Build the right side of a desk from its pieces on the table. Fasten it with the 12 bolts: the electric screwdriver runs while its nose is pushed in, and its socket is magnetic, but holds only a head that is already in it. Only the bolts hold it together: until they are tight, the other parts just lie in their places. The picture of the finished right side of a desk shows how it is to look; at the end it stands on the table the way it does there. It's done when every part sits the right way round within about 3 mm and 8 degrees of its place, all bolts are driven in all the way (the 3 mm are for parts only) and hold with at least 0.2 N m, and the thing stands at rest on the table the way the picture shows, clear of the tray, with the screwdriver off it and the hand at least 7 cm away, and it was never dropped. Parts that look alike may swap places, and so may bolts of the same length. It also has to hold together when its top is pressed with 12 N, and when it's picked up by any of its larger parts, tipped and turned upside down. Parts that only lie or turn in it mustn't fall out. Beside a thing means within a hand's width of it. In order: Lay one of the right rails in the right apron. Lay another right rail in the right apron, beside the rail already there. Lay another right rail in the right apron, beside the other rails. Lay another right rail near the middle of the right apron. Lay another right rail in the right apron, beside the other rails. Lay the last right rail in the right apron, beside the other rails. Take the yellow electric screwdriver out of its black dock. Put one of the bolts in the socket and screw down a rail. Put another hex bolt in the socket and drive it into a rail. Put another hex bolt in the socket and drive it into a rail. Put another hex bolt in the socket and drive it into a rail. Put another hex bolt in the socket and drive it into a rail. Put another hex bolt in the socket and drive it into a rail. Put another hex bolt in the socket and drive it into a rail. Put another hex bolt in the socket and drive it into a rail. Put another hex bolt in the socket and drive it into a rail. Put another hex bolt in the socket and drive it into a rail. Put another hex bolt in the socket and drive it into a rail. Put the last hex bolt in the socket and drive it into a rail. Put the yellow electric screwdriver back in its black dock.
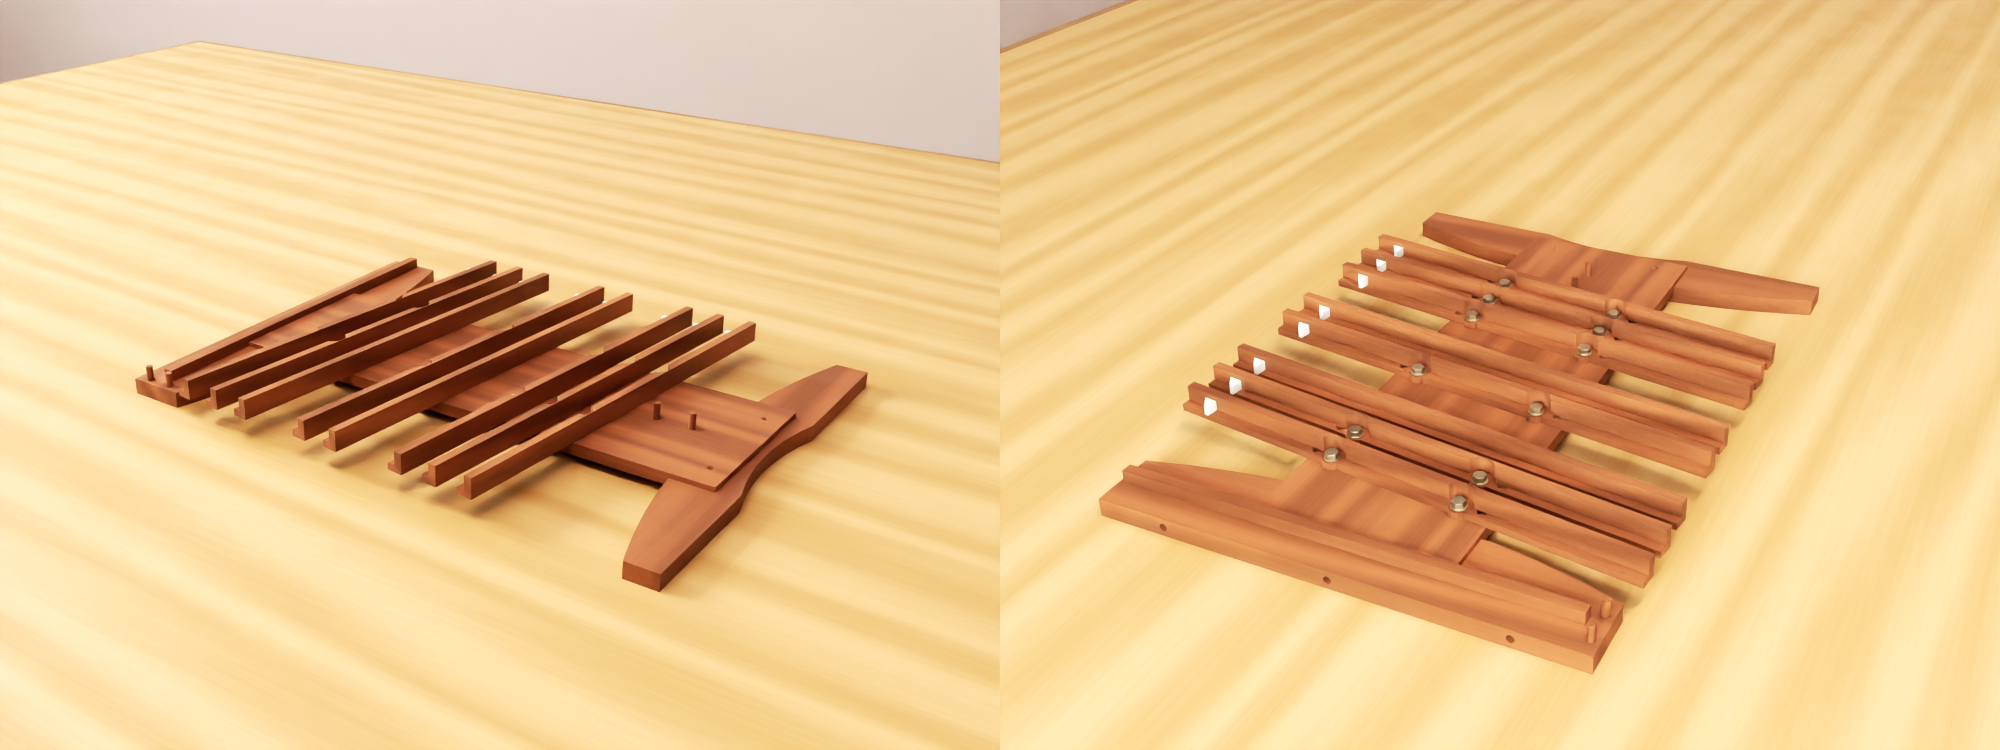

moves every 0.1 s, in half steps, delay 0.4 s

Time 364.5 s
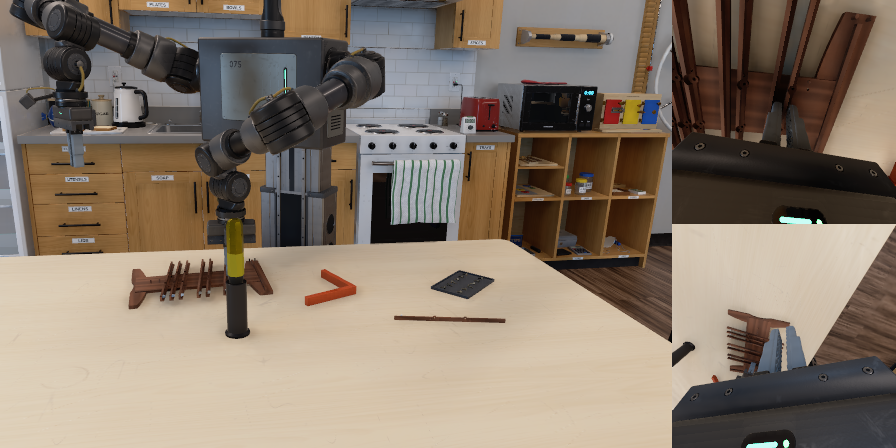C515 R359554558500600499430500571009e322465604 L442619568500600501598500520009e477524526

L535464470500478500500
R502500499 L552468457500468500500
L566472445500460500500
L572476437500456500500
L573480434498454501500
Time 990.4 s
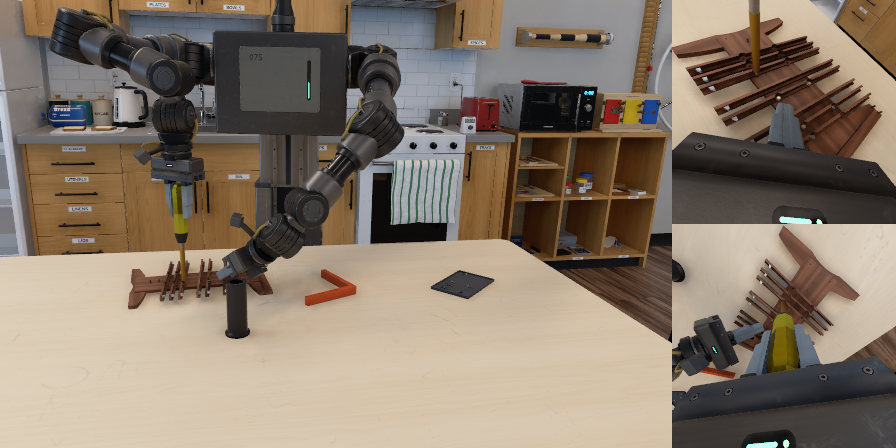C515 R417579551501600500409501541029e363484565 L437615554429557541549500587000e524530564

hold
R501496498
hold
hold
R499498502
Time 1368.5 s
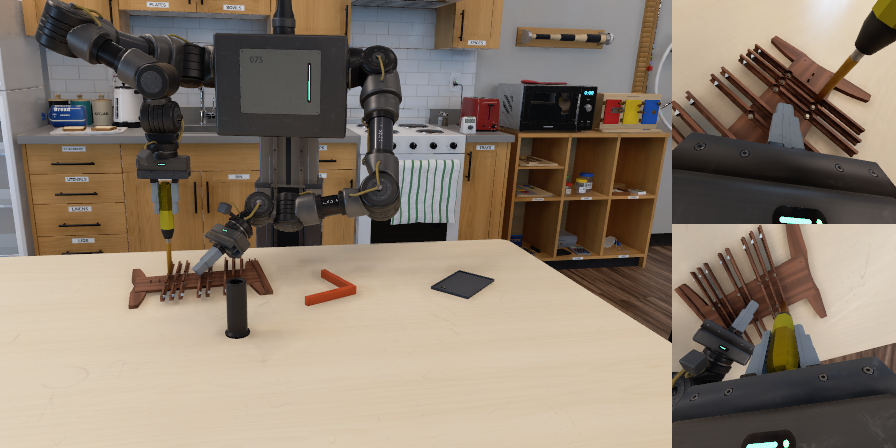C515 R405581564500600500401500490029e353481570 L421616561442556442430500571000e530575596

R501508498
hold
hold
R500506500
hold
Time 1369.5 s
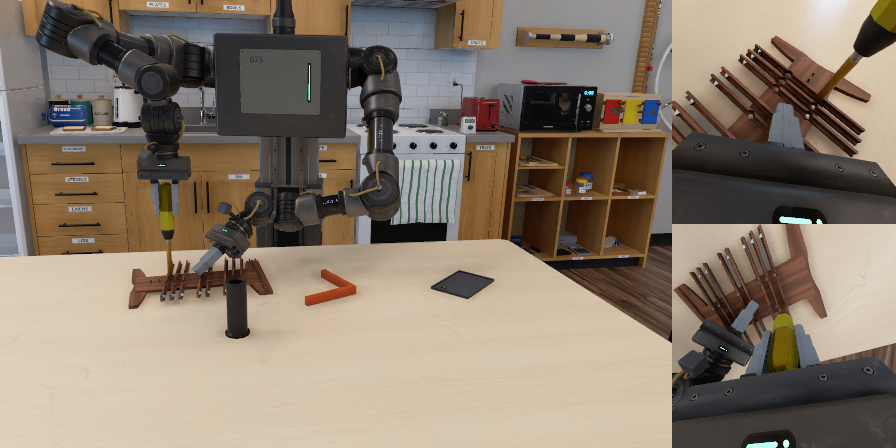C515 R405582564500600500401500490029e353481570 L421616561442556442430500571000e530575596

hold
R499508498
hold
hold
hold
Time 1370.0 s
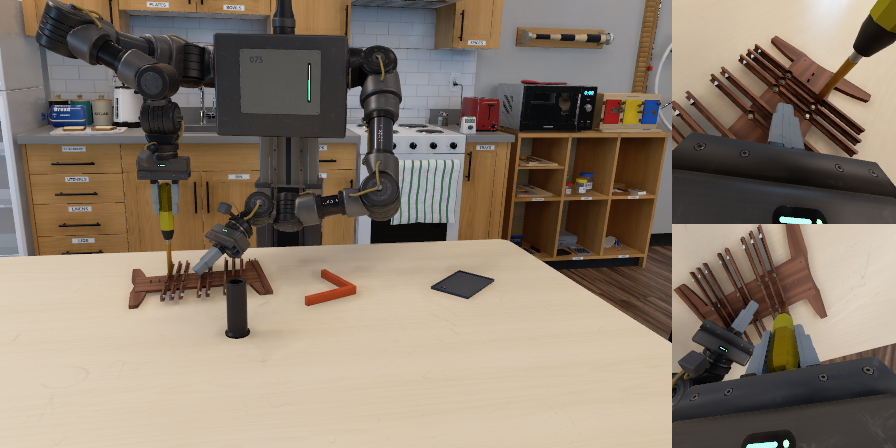C515 R405582564500600500401500490029e353481570 L421616561442556442430500571000e530575596

hold
hold
hold
hold
hold
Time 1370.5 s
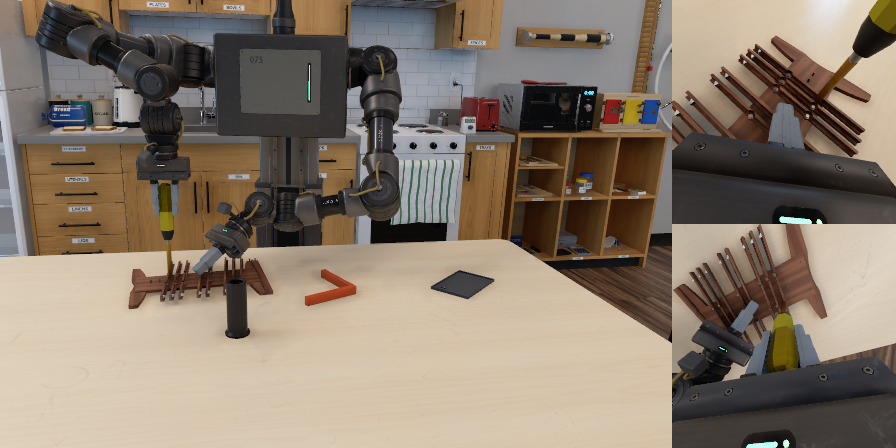C515 R405582564500600500401500490029e353481570 L421616561442556442430500571000e530575596

hold
hold
hold
hold
hold
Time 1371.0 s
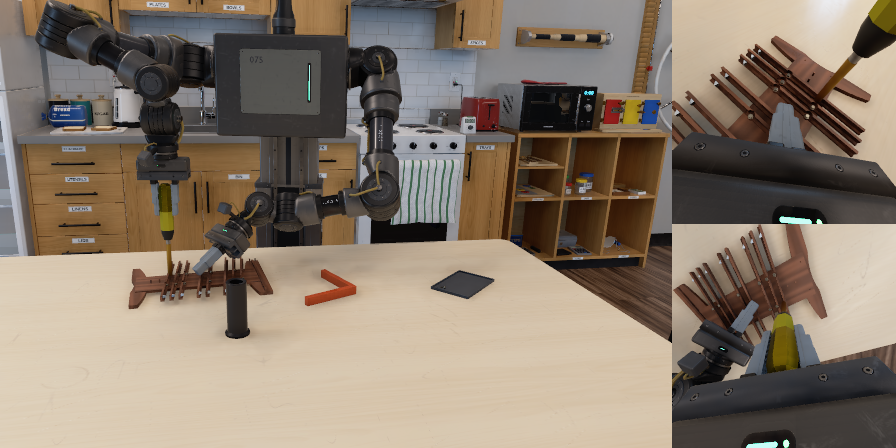C515 R405582564500600500401500490029e353481570 L421616561442556442430500571000e530575596

hold
hold
hold
hold
hold
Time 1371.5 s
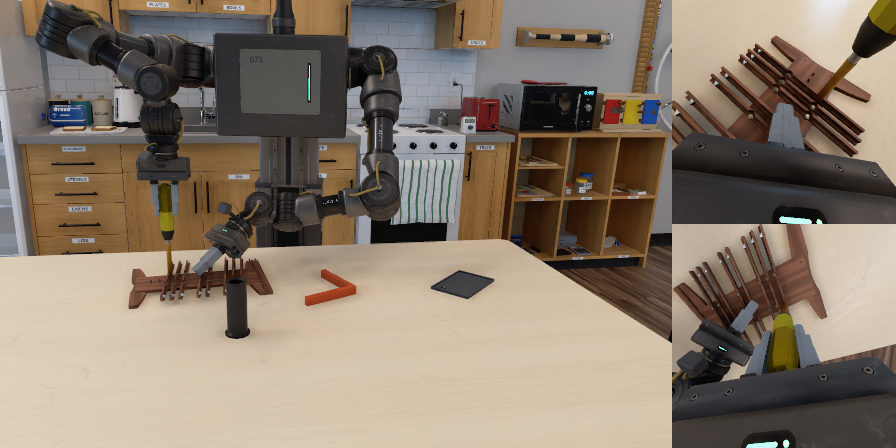C515 R405582564500600500401500489029e353481570 L421616561442556442430500571000e530575596

hold
hold
hold
hold
hold
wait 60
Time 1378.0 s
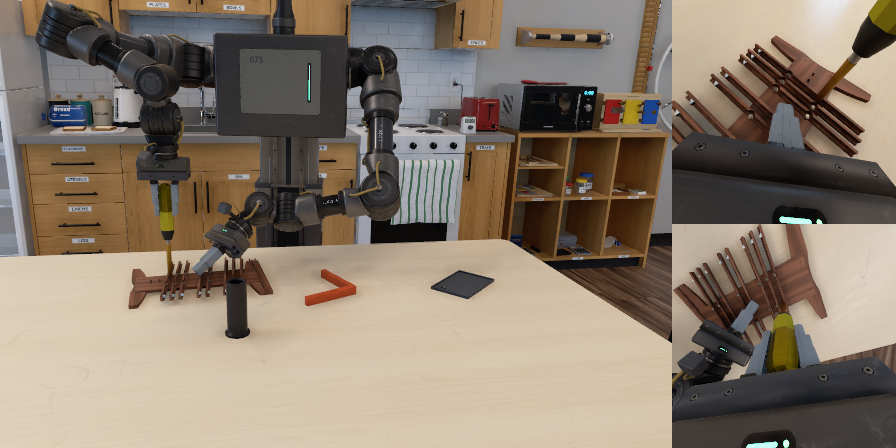C515 R405582564500600500401500490029e353481570 L421616561442556442430500571000e530575596

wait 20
R501500498
R501494498
R501488498
R501482498
R499474498
R498474499
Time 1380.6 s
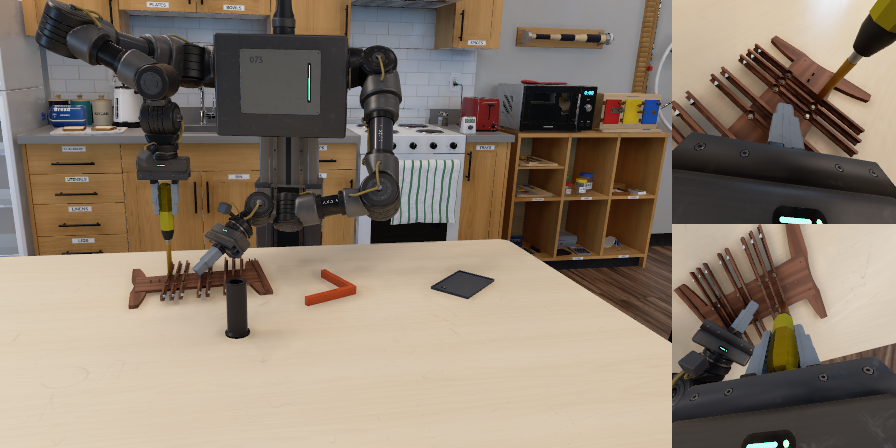C515 R405581564500600500401500490029e353481570 L421616561442556442430500571000e530575596

R498484499 L500502500
L504492499504498499518
L514474498509494504500
L529460500517488508500
L553460504528478513500
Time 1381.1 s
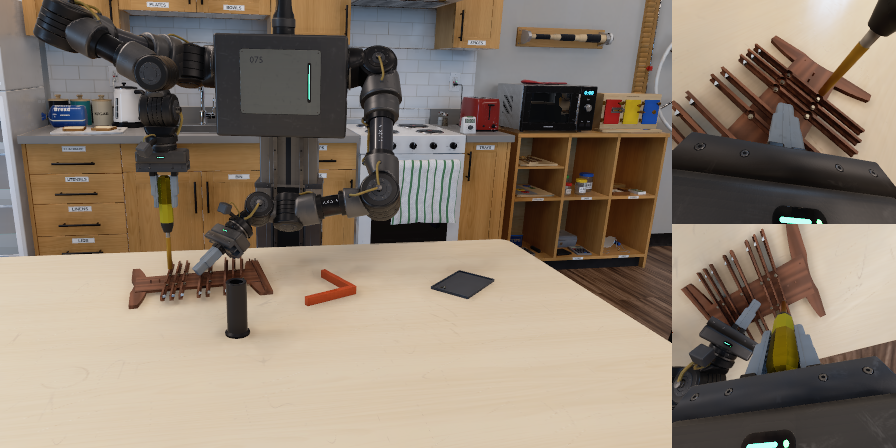C515 R405576564501600500401501490029e352478572 L421616561442557442430500571000e530575596

L572466505536470517500
L585472502543464520500
L587476501545460521500
L579482499540462518500
L568488500533466514500
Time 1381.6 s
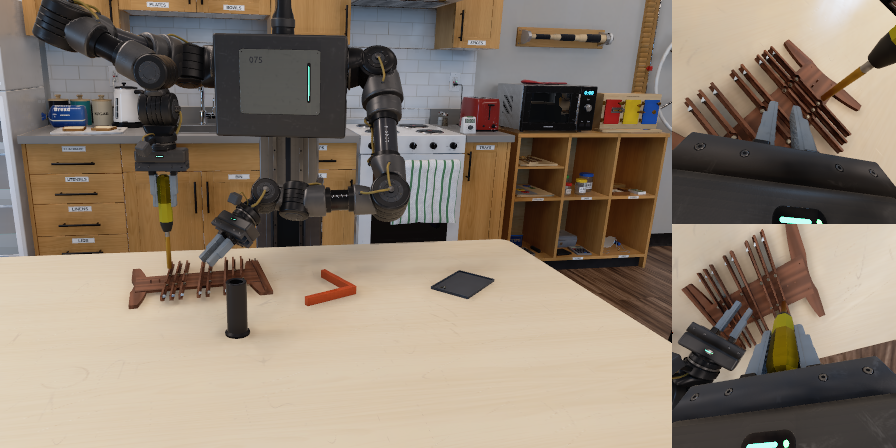C515 R405577564501600500401501490029e352478572 L431607561445563445421482558018e539577600

L562492500530470512500e464526549
R501496502 L562492498530470511500e465508508
R501494502 L563492495530468511500e485486461
R500492500 L565492495528466511500e538448403
R502490499 L571496495532462512500e590408368
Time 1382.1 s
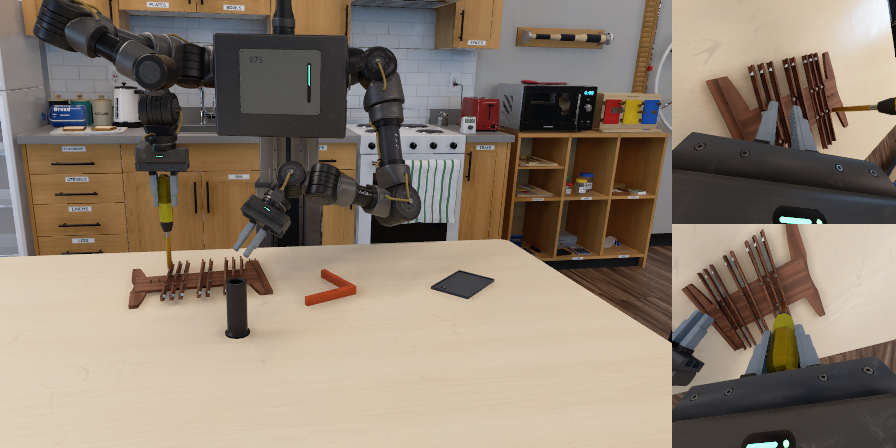C515 R405577564501600500401501490029e352478572 L451603561451572451413455521018e540586618

R506486498 L584500496538458510500e610386373
R513482494500502500500 L595500497541452512500e600386404
R516478491 L596498501541448512500e590396434
R524476489500504500500 L596498503541446512500e586398452
R529474484500506500500 L596498503541444512500e584400465
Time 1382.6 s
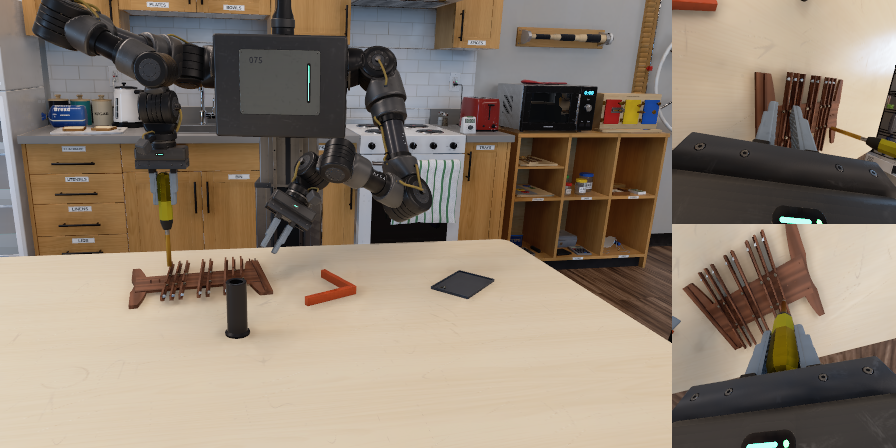C515 R405575564501600500401501490029e352476572 L469600560458579456419445480018e553571597

R536478480500506500500 L596504503538444510500e580406480
R542482472500508500500 L598506502538442508500e577408494
R545486469498508501500 L600510502535442507500e571412503
R547488468498508501500 L601512499533440506500e565420511
R551486465500508500500 L599512500530440504500
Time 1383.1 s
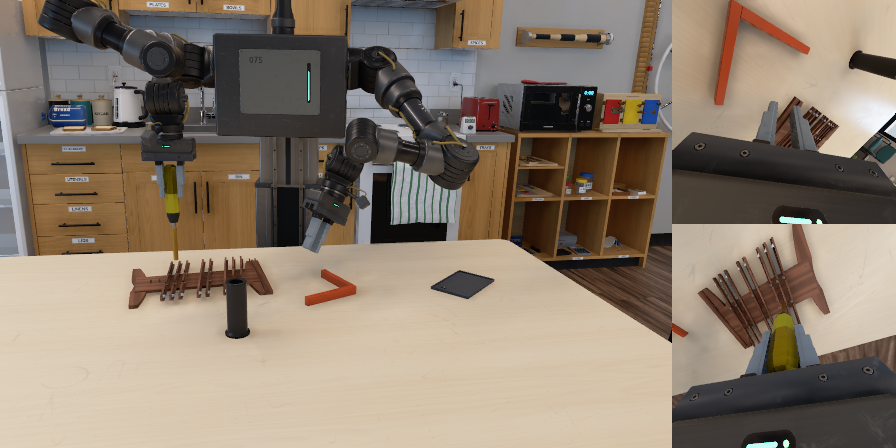C515 R413569559501600500400501494029e358472570 L496600560469589467452455425018e576547586

R553486465500510500500 L596508503528440503500
R551488467500510500500 L592508504527440501500e540460524
R550488470498508499500 L592510502527438499500
R549486468498508499500 L591514498524436498500e530468519
R549486468500510500500 L593520500522436496500
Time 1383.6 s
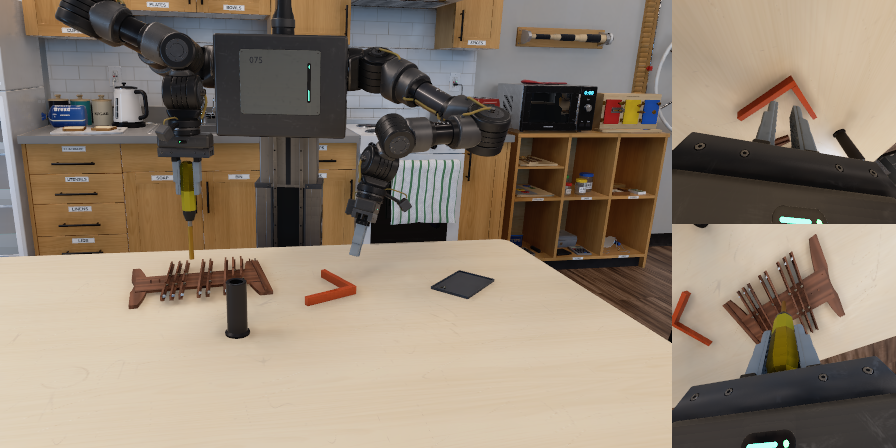C515 R424566551500600500400500501029e370471566 L519603561479595477496476403018e592530591

R549484466500510500500 L595520497521438494500
R548486464500508500500e554492494 L599520498521436492500e519476516
R545490467498508501500 L593522500516438491500
R540492471498508501500 L585524500514442490500
R534494478 L569528502512454492500
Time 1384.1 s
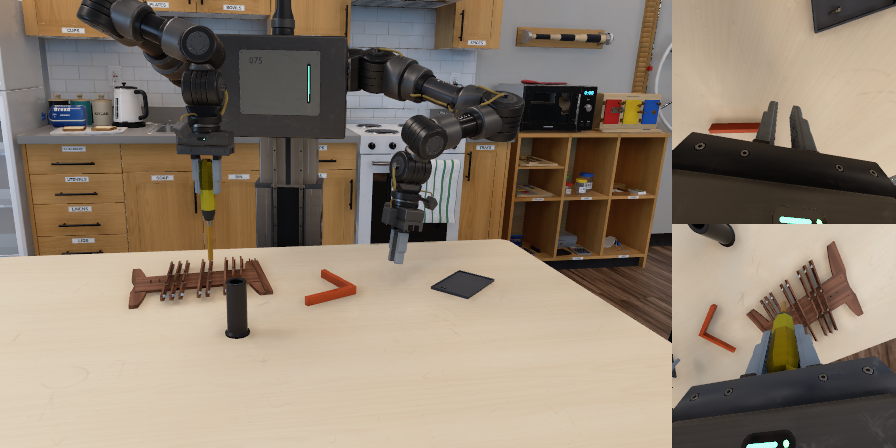C515 R437563543501600500400501510029e384470563 L543607560490599489550495414018e600523597

R526492482499504498500 L552528500509466494500
R519494487499504498500 L532526502505480495500
R512496491 L513518501501492498500
R507498494 L504510501
hold
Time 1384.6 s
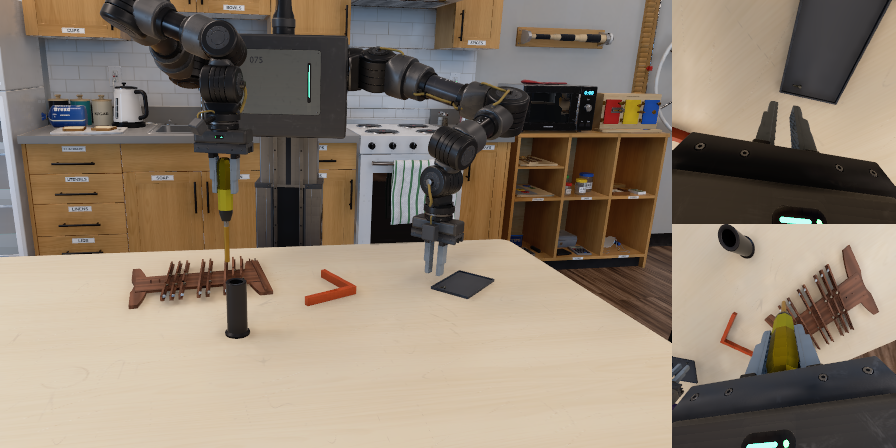C515 R447561536500600500401500515029e395470562 L563614560500600499584500445018e603522600

hold
hold
hold
hold
hold
hold
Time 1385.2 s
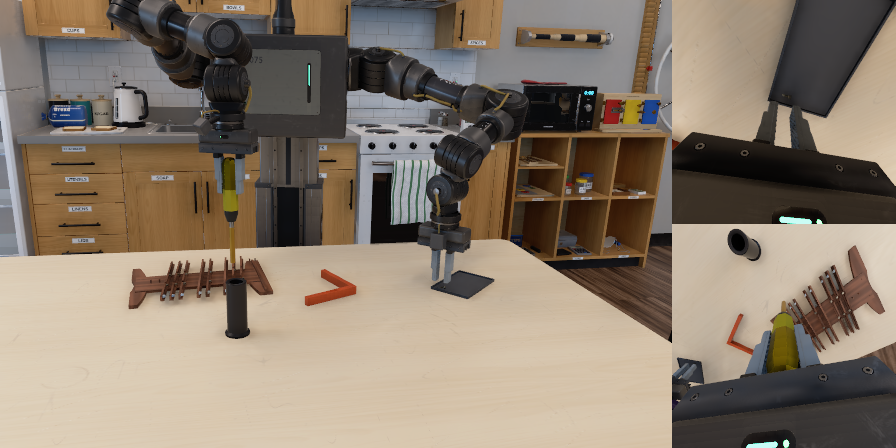C515 R449561534501600500401501516029e397470562 L565616560501600500585499448018e603523600

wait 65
L501500502
L504502505
L506504509
L512508513
L512510515500502500500
L510512514
L507512511
L504514507
L499512502
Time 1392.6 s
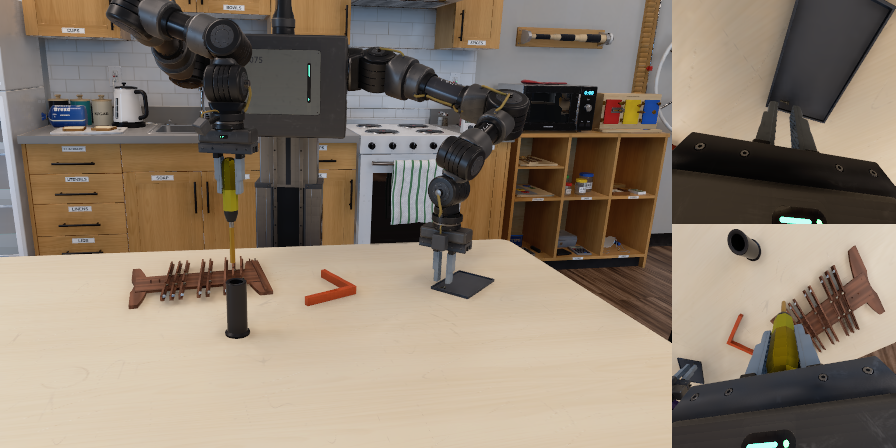C515 R449561534501600500401501516029e397470562 L567618563501600500585499448018e604523603

L498510501
L499506498
Le501494498
hold
hold
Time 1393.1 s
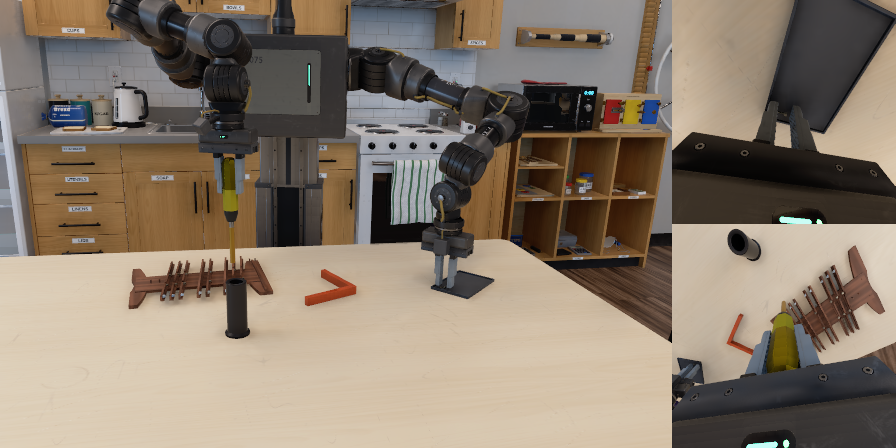C515 R449561534501600500401501516029e397470562 L568621564501600500585499447018e604525604

hold
L501500502500500500492
hold
hold
hold
hold
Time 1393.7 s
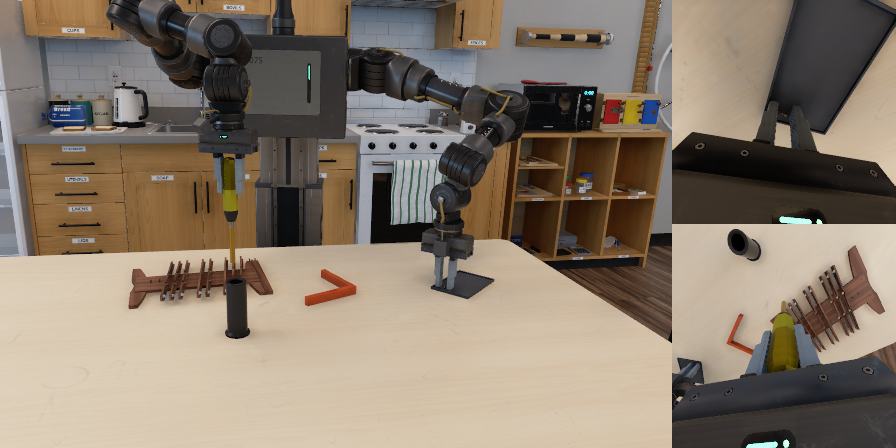C515 R449561534501600500401501516029e397470562 L568622564501600500585500447018e604524603

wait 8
L502498501
L505498503
L509500502
L509502502
hold
L501500502
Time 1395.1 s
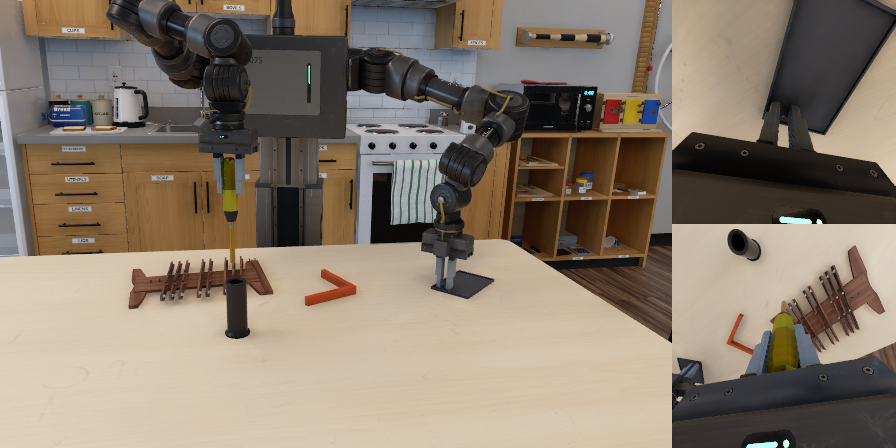C515 R449561534501600500401501516029e397470562 L569621564501600500585500447013e605524604

hold
hold
hold
hold
hold
hold
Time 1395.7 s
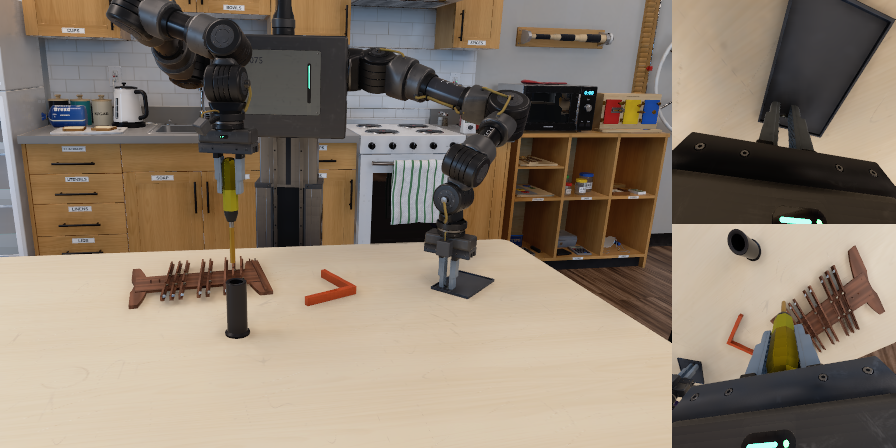C515 R449561534501600500401501516029e397470562 L570622564501600500585500447013e605524604

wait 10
L501498502500500500505
hold
hold
L500500500
L500496500
L500490500500502500500
L500482500500508500491
L500478500500520500500
L498478501500534500500
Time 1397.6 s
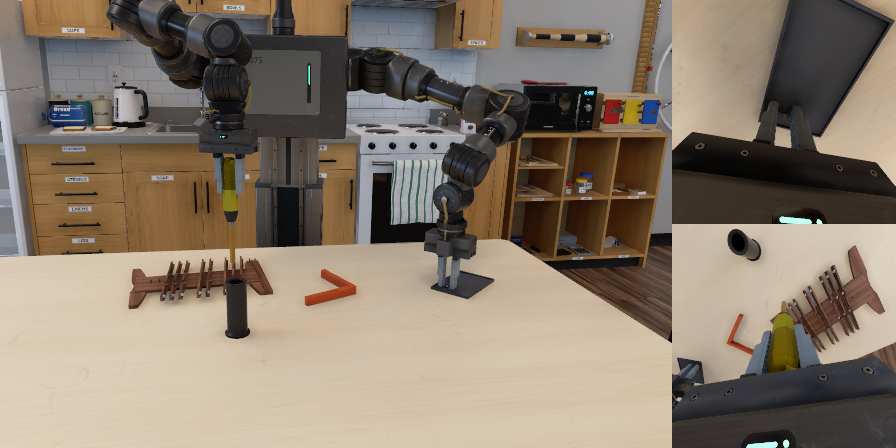C515 R449561534501600500401501516029e397470562 L570621565501600500585500447018e605524604

L496484501500548500500
L496492501500560500500
L496496501500564500500
L496498501500568500500
L496498501500568500500
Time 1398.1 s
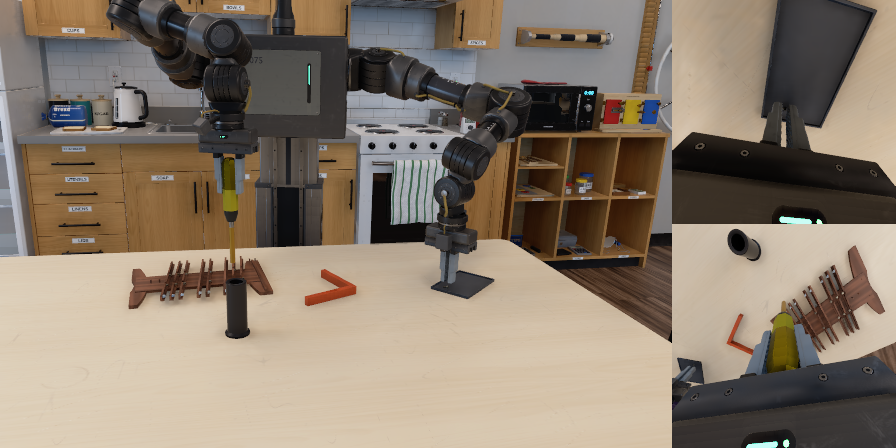C515 R449561534501600500401501516029e397470562 L570617565501600500571500429008e606521605

L496498501500568500500e499490496
L496500501500568500500
L496500501500570500500
L496500501500568500500
L496498501500564500500
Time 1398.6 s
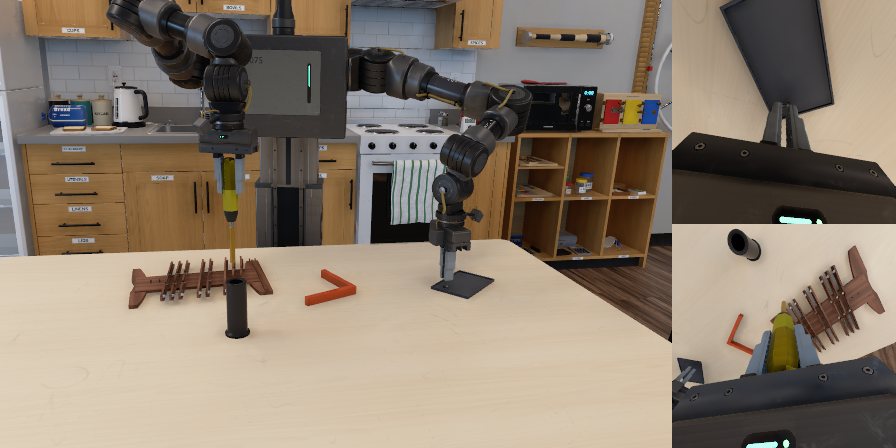C515 R449561534501600500401501516029e397470562 L569616565500600500524500403008e606520604

L496500501500558500500
L496500499500546500500
L498500501500532500500
L500500500500516500500
L501500502500506500500
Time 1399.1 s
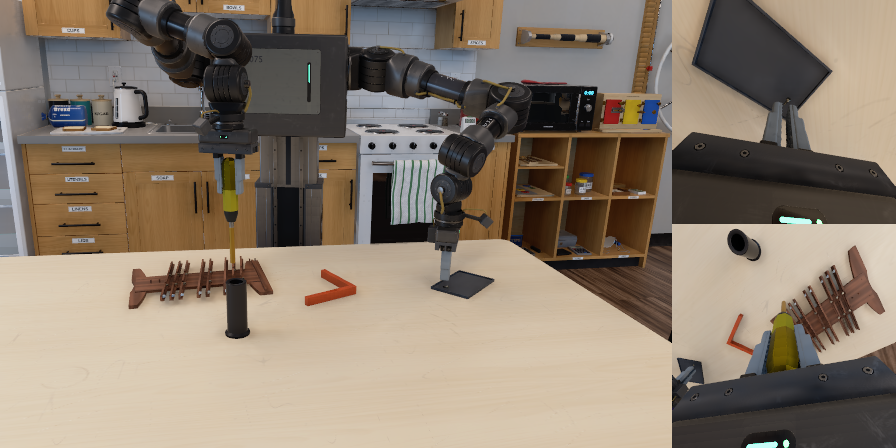C515 R449561534501600500401501516029e397470562 L568616565500600500465500406008e605519603

hold
hold
hold
hold
hold
